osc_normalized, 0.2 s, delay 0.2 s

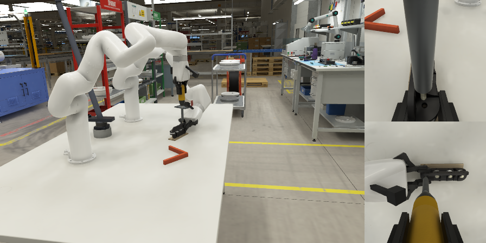R 454 66 253, 1 0 -100, -39 -92 -1, 35. L 457 78 42, -36 -85 -39, -92 39 0, 28. Camera 764 -1432 507, -20 94 -27, 98 19 -4

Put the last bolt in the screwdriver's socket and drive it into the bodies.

[0.000, 0.000, 0.000, 0.000, 0.000, 0.000, 0.99, 0.000, 0.000, 0.000, 0.000, 0.000, 0.000, 0.97]
